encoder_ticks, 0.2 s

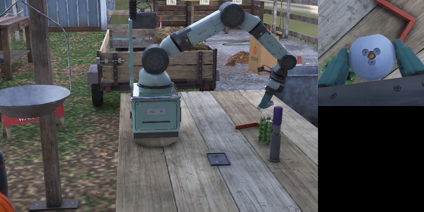R joints 4 54 4 80 9 65 24, 506 3 159, -32 20 -93, 50 87 1, 76. Camera -119 -1804 694, 7 96 -28, 100 -8 0
2089,2665,2094,2957,2147,2791,2326,76

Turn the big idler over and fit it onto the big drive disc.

2158,2754,2098,2797,2172,2959,2308,66
